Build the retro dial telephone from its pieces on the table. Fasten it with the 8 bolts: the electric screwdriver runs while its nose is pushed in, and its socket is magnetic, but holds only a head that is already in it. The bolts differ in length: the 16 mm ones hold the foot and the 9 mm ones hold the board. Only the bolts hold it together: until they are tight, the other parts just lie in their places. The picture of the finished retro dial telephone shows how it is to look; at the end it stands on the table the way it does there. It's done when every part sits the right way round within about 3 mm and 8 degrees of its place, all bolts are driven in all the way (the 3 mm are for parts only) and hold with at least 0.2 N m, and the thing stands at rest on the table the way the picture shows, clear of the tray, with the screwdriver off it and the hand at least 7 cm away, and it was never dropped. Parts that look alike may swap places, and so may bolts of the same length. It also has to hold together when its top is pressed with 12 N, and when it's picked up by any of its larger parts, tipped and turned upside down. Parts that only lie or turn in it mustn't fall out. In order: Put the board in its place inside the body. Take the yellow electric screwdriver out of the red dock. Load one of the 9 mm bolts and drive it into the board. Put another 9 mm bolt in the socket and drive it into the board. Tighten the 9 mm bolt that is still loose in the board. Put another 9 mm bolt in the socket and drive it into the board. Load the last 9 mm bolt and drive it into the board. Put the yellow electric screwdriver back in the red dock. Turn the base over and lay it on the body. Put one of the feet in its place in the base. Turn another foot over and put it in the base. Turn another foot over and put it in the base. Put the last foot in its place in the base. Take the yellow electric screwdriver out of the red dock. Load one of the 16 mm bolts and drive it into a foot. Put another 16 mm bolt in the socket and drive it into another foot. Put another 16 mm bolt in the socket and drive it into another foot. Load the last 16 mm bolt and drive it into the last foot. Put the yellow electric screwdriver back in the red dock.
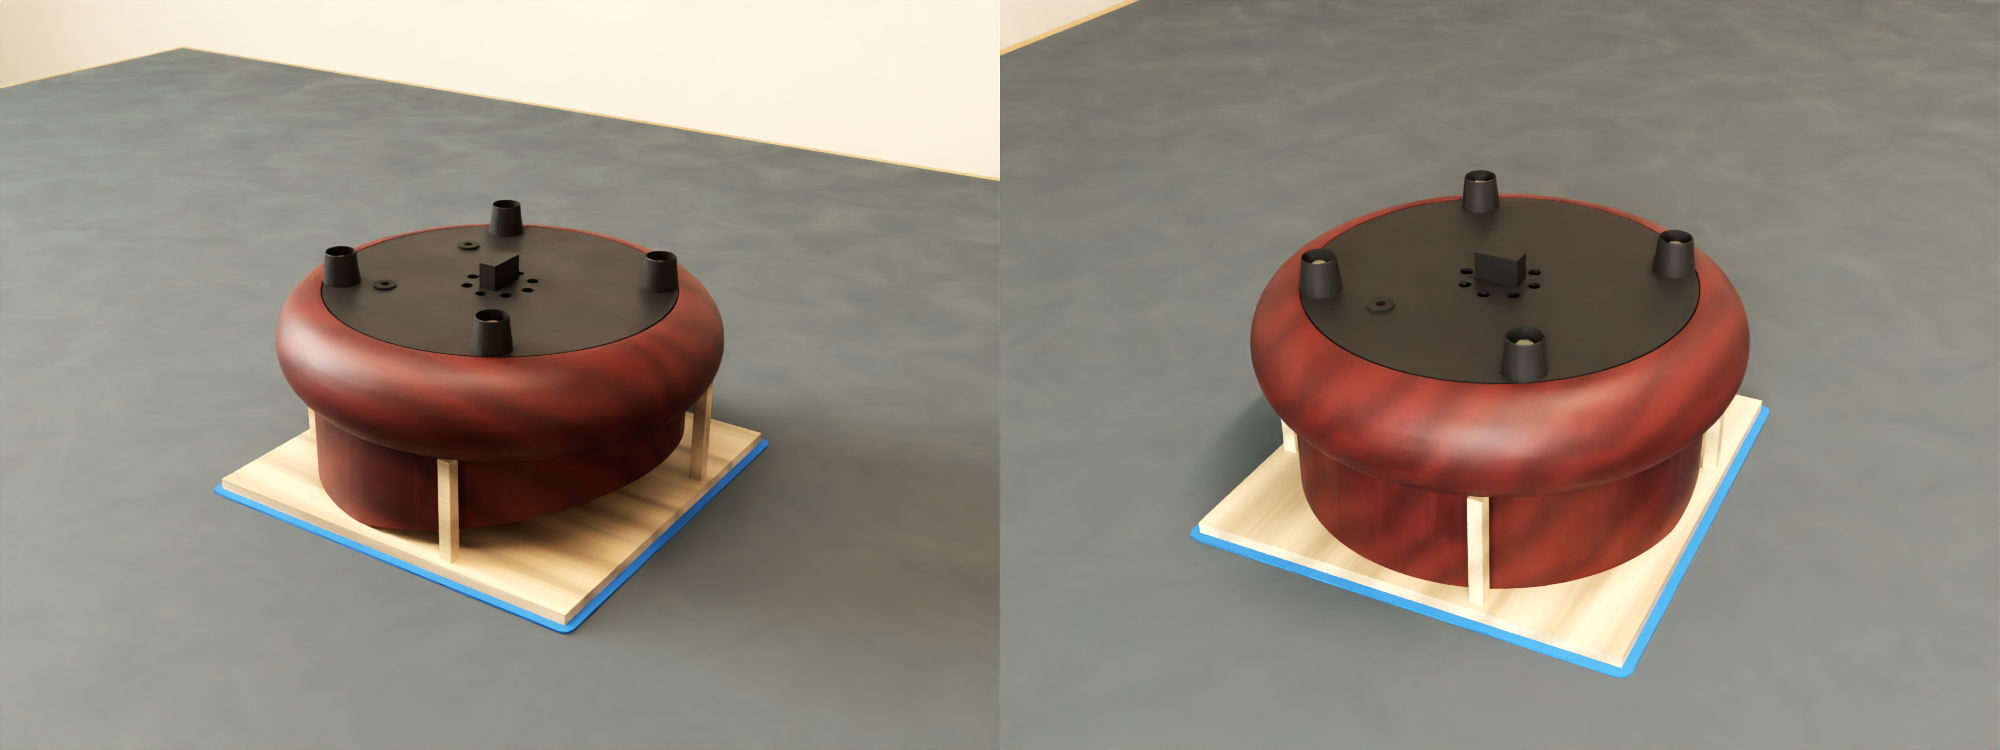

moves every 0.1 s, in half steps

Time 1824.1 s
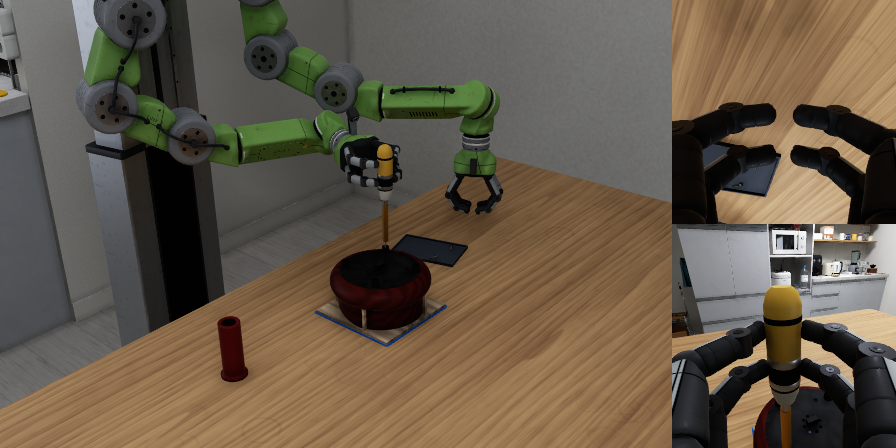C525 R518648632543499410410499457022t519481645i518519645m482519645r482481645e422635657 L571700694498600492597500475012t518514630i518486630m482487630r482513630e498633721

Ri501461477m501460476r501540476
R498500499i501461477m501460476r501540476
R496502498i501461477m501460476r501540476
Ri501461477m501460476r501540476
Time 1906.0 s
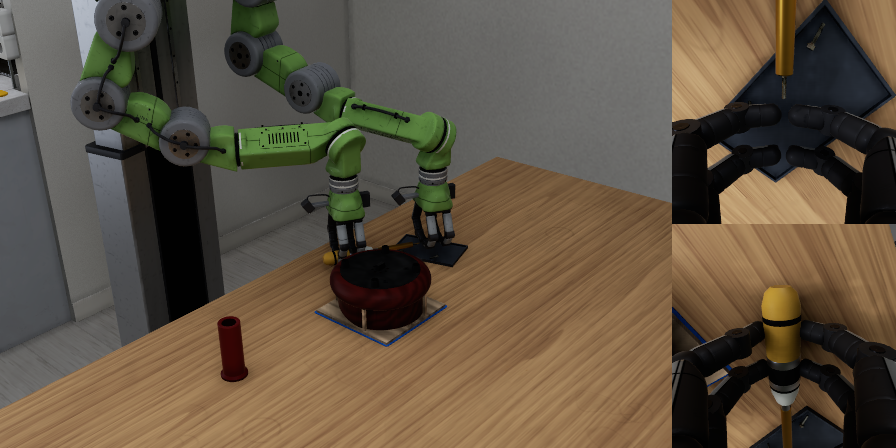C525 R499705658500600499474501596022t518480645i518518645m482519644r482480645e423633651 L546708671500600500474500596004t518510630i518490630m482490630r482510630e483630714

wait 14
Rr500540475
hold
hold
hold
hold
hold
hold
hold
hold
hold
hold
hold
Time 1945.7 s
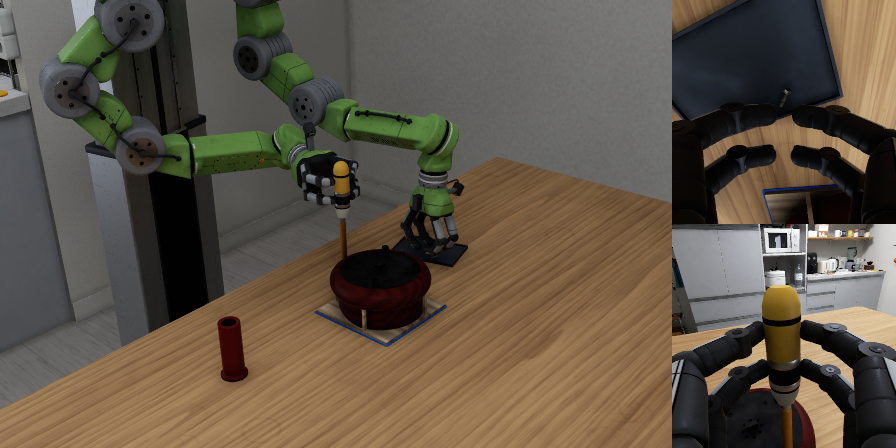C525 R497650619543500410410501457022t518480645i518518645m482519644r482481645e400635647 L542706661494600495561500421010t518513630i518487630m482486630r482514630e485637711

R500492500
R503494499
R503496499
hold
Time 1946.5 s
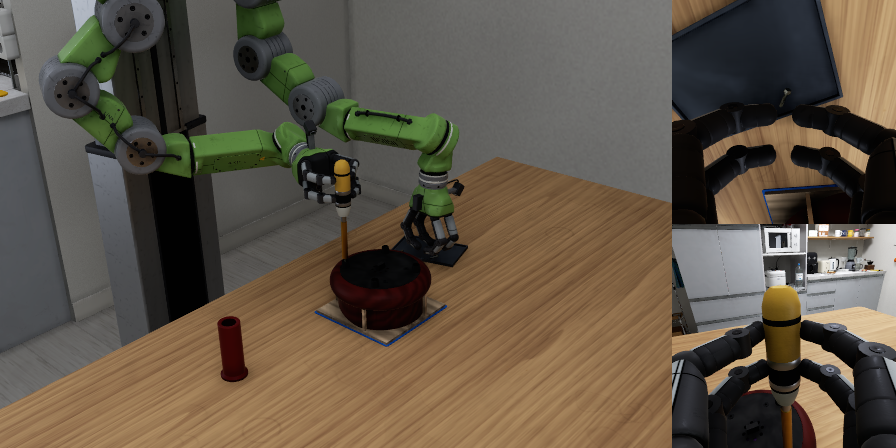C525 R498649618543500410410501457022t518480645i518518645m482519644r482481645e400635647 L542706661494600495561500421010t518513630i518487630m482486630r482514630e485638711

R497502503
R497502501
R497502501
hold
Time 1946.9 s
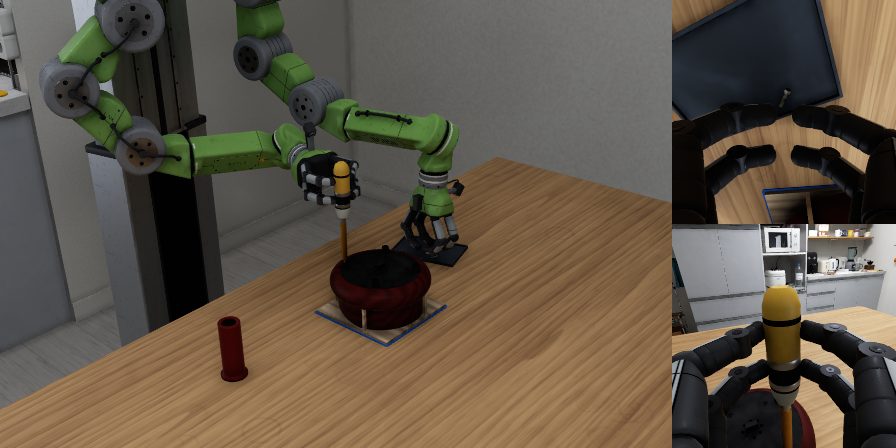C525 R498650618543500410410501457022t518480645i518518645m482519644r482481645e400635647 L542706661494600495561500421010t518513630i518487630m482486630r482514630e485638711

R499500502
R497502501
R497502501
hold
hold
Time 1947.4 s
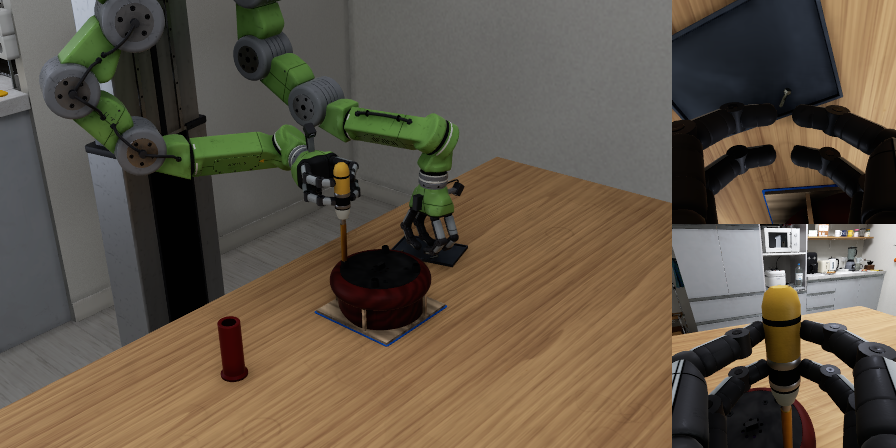C525 R498651618543500410410501457022t518480645i518518645m482519644r482481645e400636647 L542706661494600495561500421010t518513630i518487630m482486630r482514630e485637711

hold
hold
hold
hold
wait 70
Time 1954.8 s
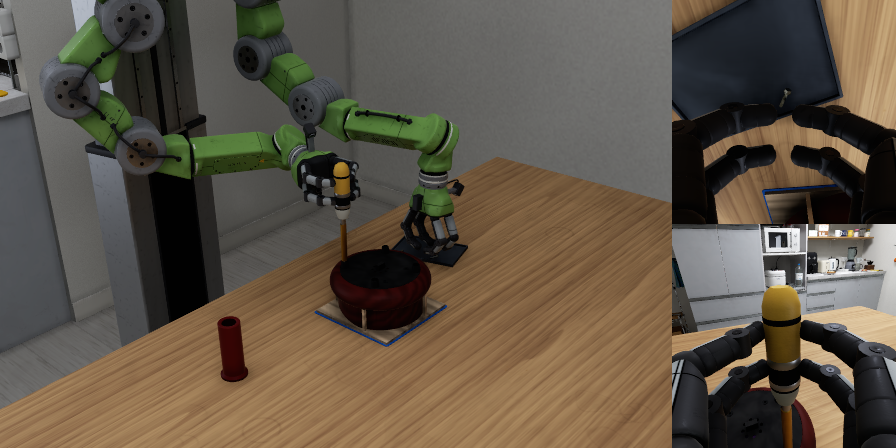C525 R498651618543500410410501457022t518480645i518518645m482519644r482481645e400636647 L542706661494600495561500421010t518513630i518487630m482486630r482514630e485638711

hold
hold
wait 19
R497504501
hold
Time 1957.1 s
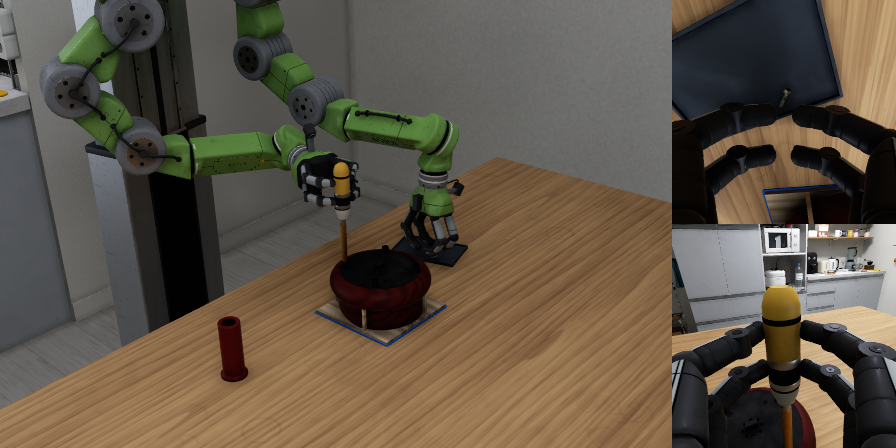C525 R497651619543500410410501457022t518480645i518518645m482519644r482481645e400636647 L542706661494600495561500421010t518513630i518487630m482486630r482514630e485637711

R498506499
hold
Ri500462477
R499506502
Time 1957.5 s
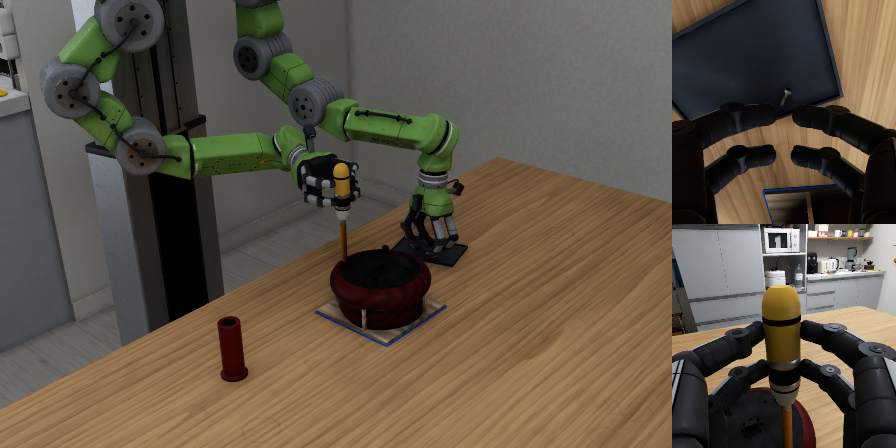C525 R497651618543500410410501457022t518480645i518518644m482519644r482481645e400636647 L542706661494600495561500421010t518513630i518487630m482486630r482514630e485637711

hold
R497506501
Ri500462478
R498506499
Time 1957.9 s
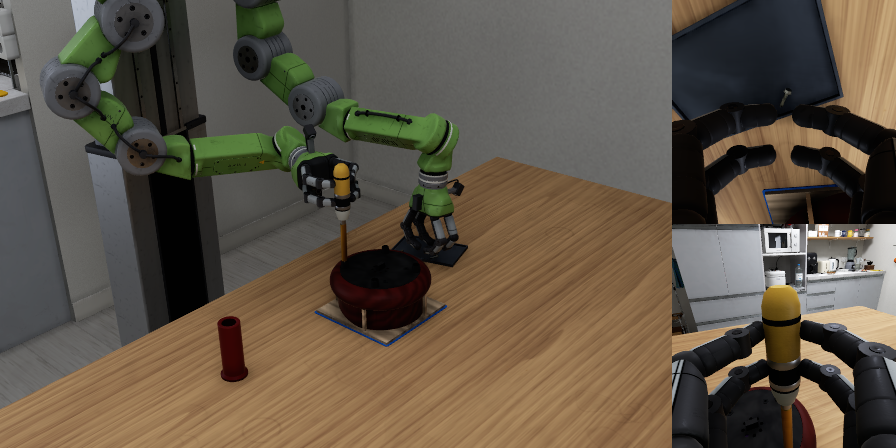C525 R497651619543500410410501457022t518480645i518518644m482519644r482481645e400636647 L542706661494600495561500421010t518513630i518487630m482486630r482514630e485637711

hold
R498508499
hold
R497506501
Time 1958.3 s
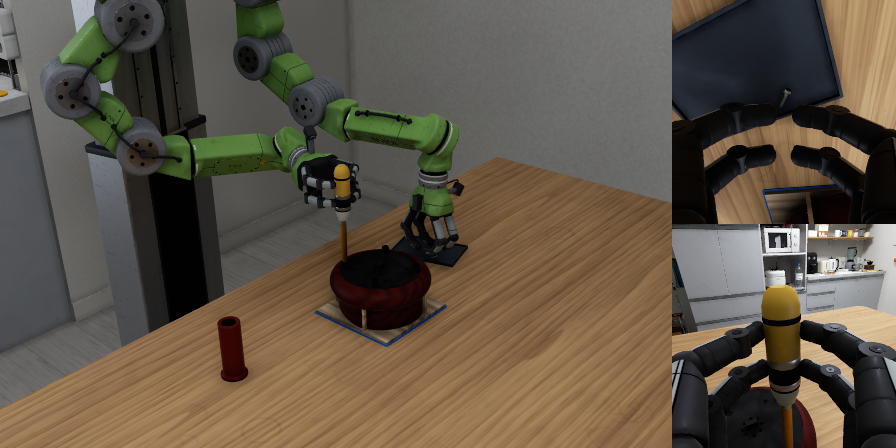C525 R498652618543500410410501457022t518480645i518518644m482519644r482481645e400636647 L542706661494600495561500421010t518513630i518487630m482486630r482514630e485637711

hold
hold
hold
R498508499
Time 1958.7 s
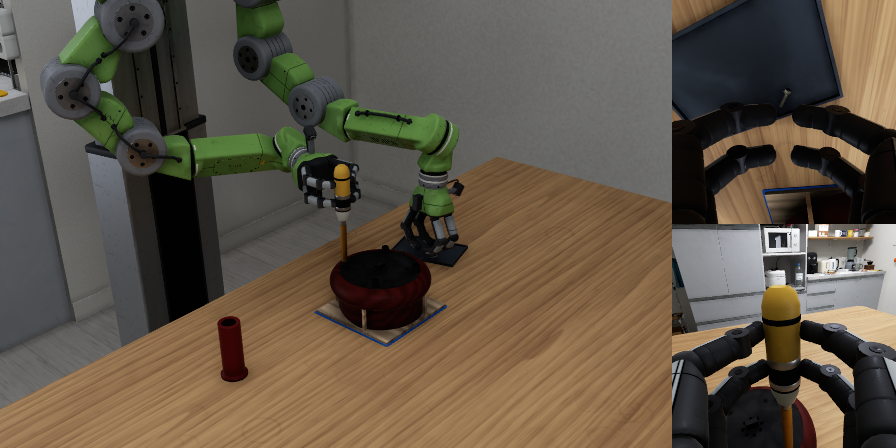C525 R498652619543500410410501457022t518480645i518518644m482519644r482481645e400636647 L542706661494600495561500421010t518513630i518487630m482486630r482514630e485637711

hold
R497506501
hold
hold
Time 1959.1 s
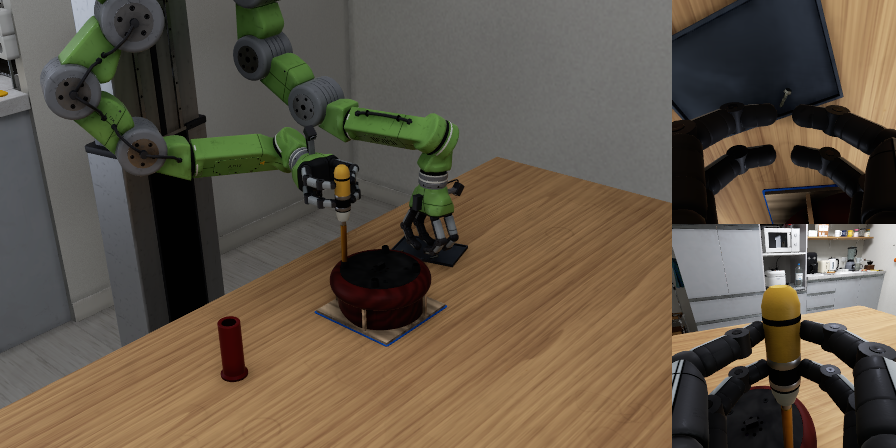C525 R498652619543500410410501457022t518480645i518518644m482519644r482481645e400636647 L542706661494600495561500421010t518513630i518487630m482486630r482514630e485637711

Re500512500
R498508499
hold
hold
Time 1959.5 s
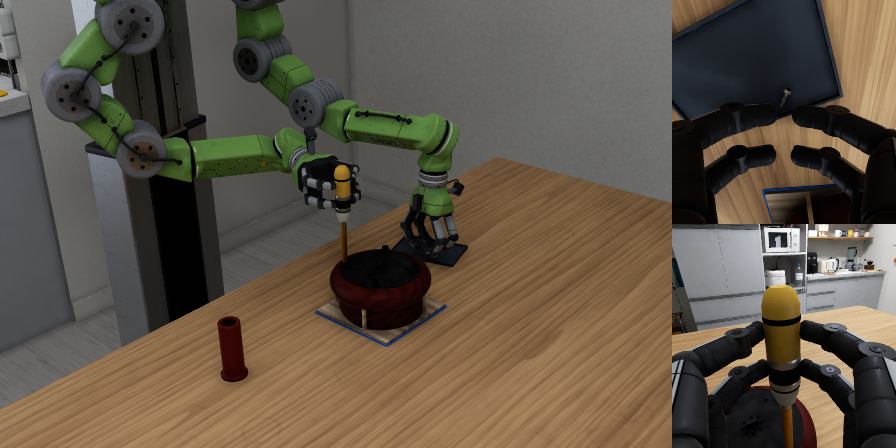C525 R498652618543500410410501457022t518480645i518518644m482519644r482481645e400637647 L542706661494600495561500421010t518513630i518487630m482486630r482514630e485638711

hold
R497506501
hold
R497508501
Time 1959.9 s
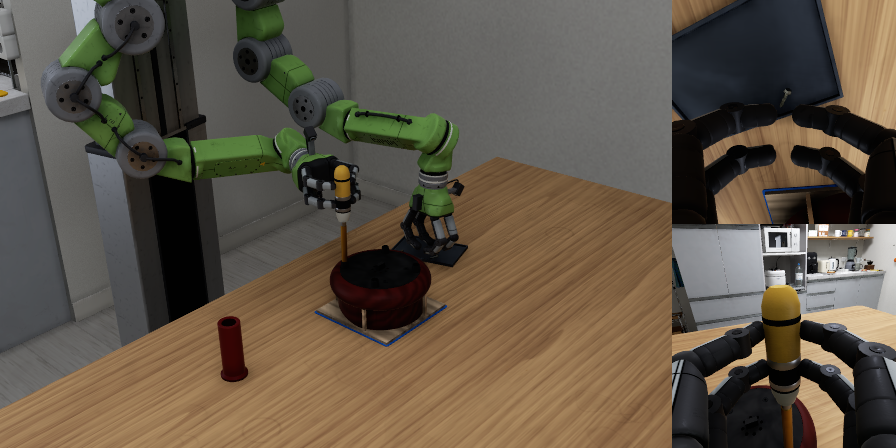C525 R498652619543500410410501457022t518480645i518518644m482519644r482481645e400637647 L542706661494600495561500421010t518513630i518487630m482486630r482514630e485638711

hold
hold
hold
hold
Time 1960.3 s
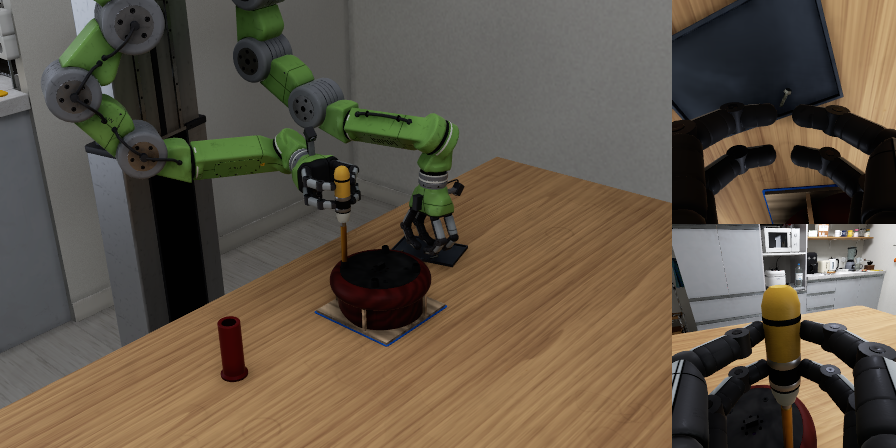C525 R498652619543500410410501457022t518480645i518518644m482519644r482481645e400637647 L542706661494600495561500421010t518513630i518487630m482486630r482514630e485638711

R498508499
hold
Rt500527487
hold
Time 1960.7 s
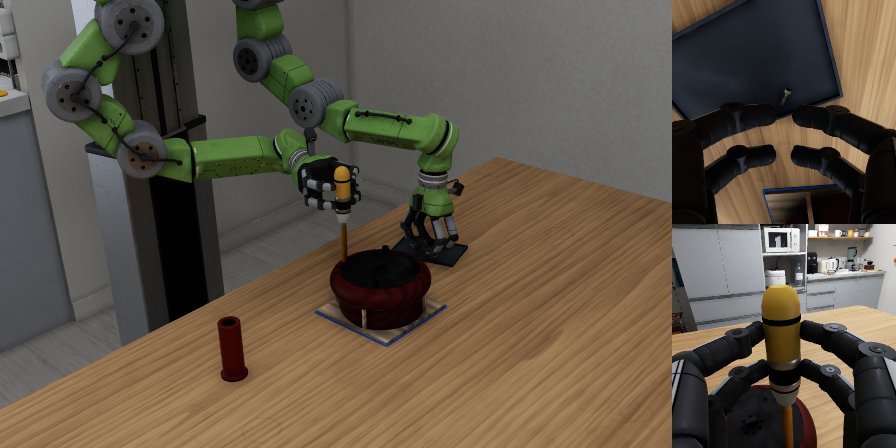C525 R498653619543500410410501457022t519480645i518518644m482519644r482481645e400638647 L542706661494600495561500421010t518513630i518487630m482486630r482514630e485638711

hold
hold
hold
hold
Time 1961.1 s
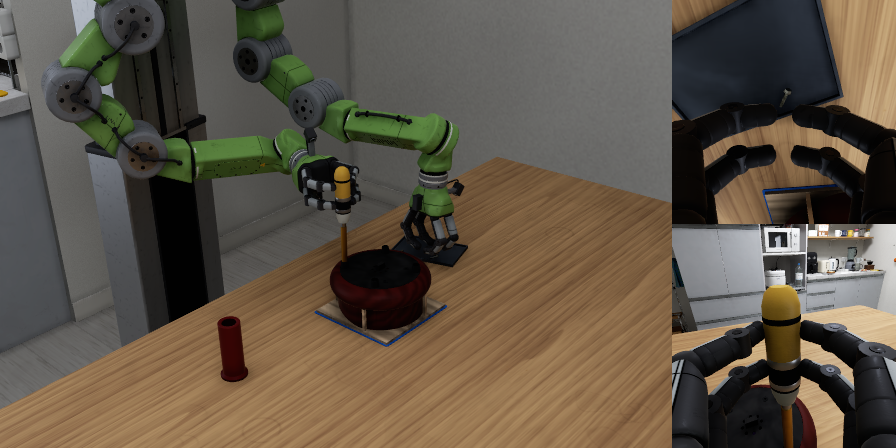C525 R498653619543500410410501457022t519480645i518518644m482519644r482481645e400638647 L542706661494600495561500421010t518513630i518487630m482486630r482514630e485638711

hold
hold
hold
R497506501
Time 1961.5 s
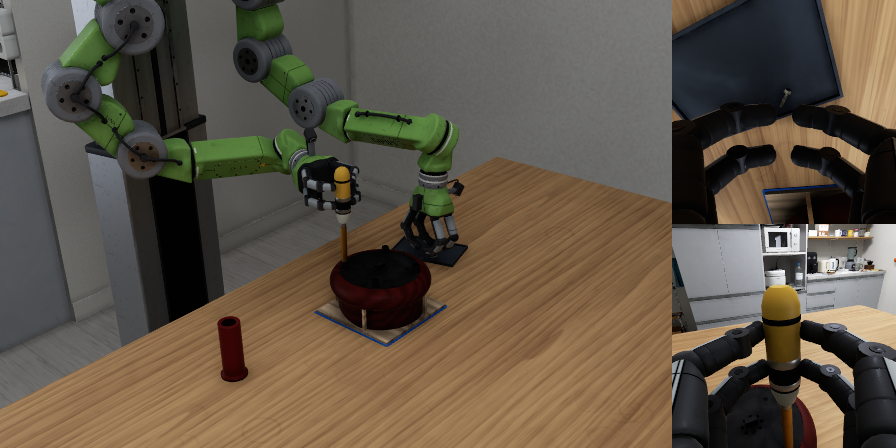C525 R498653619543500410410501457022t519480645i518518644m482519644r482481645e400638647 L542706661494600495561500421010t518513630i518487630m482486630r482514630e485638711

hold
hold
R498508499
Rr500539477
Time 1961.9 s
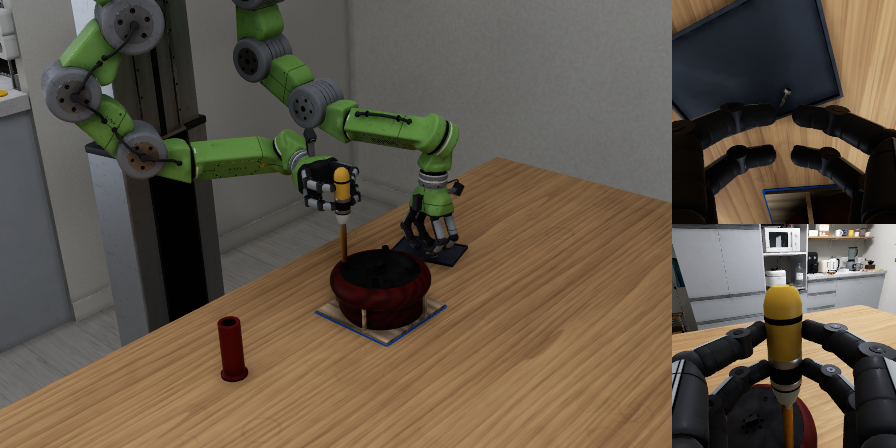C525 R498653619544500410410501456022t519482644i518521646m482521646r482483644e400638647 L542706661494600495561500421010t518513630i518487630m482486630r482514630e485638711

Rt500525488i500460475m500459476r500538479
R496506498t500521490i500456471m500456472r500534481
Rt500519492i500454469m500454470r500532484
Ri500455470m500455471
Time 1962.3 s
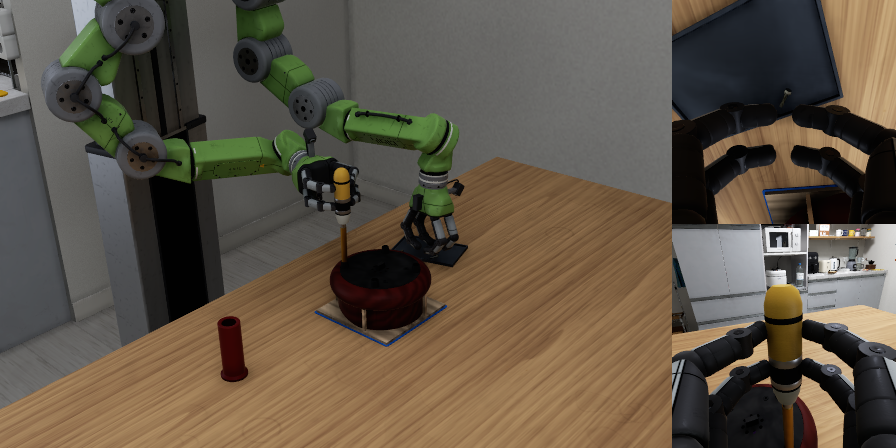C525 R498653619544500410410501456022t519481645i518519645m482520645r482481645e400638647 L542706661494600495561500421010t518513630i518487630m482486630r482514630e485638711

Rt500524489i500459474m500459475r500537480
R498508499t500526487i500462477m500461477r500539478
Ri500463478m500462478r500540476
hold
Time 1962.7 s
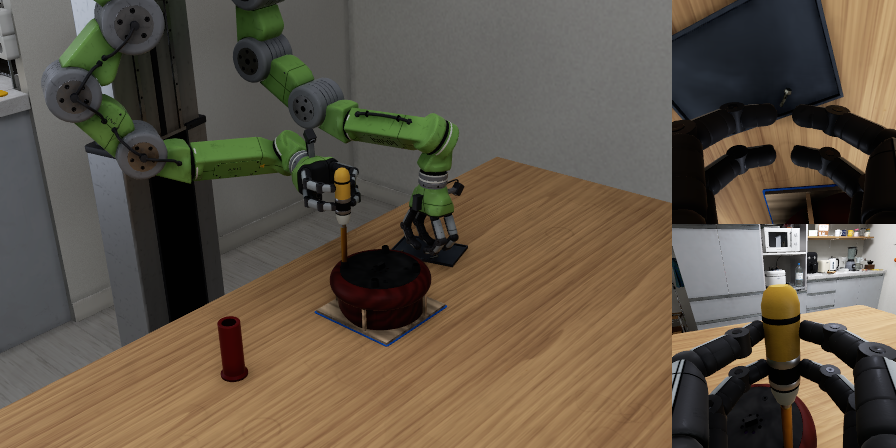C525 R498653618543500410410501457022t519480645i518518644m482519644r482480646e400638647 L542706661494600495561500421010t518513630i518487630m482486630r482514630e485638711

hold
hold
hold
hold
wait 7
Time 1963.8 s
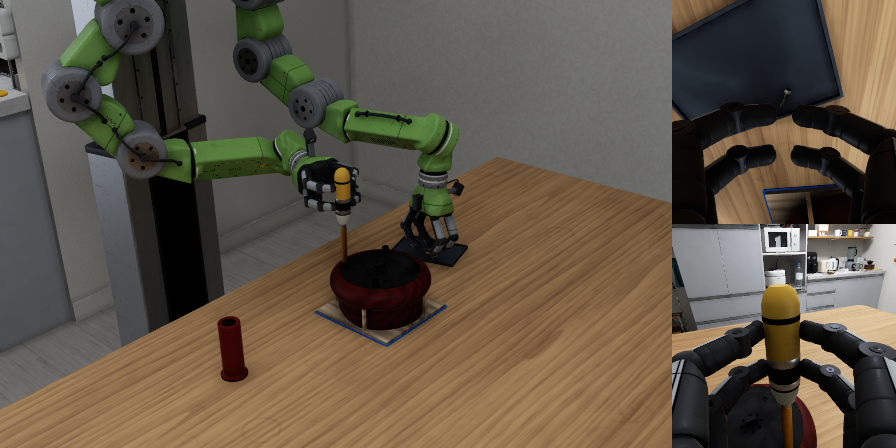C525 R498653618543500410410501457022t519480645i518518644m482519644r482480646e400638647 L542706661494600495561500421010t518513630i518487630m482486630r482514630e485638711

hold
Rt500527486
hold
hold
hold
hold
hold
Ri500463479
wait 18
Rt499527486
hold
hold
hold
Ri500463480
hold
hold
hold
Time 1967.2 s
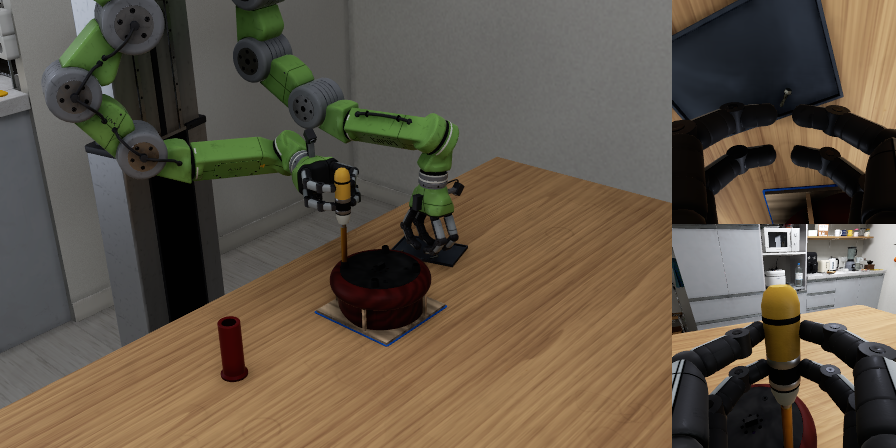C525 R498653618543500410410501457022t518480645i518518644m482519644r482481645e400638647 L542706661494600495561500421010t518513630i518487630m482486630r482514630e485638711

hold
hold
Rm500462479
hold
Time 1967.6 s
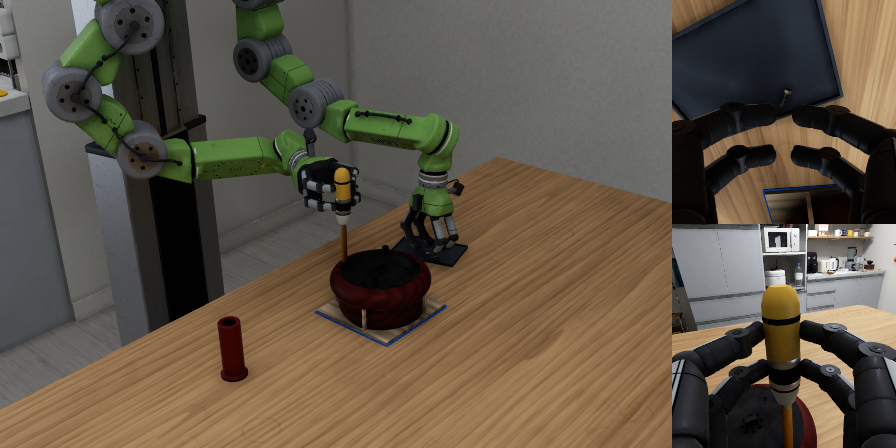C525 R498653618543500410410501457022t518480645i518518644m482519644r482481645e400638647 L542706661494600495561500421010t518513630i518487630m482486630r482514630e485638711

hold
hold
Rt500527486m500462478
Ri500462478
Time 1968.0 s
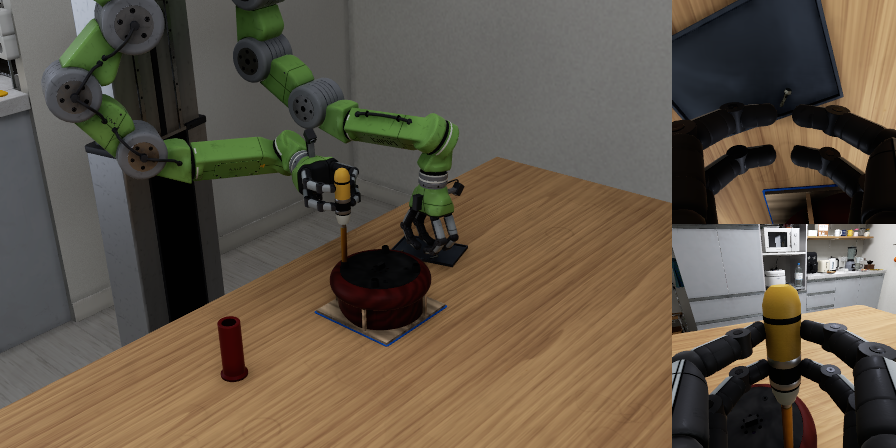C525 R498653618543500410410501457022t518480645i518519645m482519645r482481645e400638647 L542706661494600495561500421010t518513630i518487630m482486630r482514630e485638711

Rm500461477
hold
hold
hold
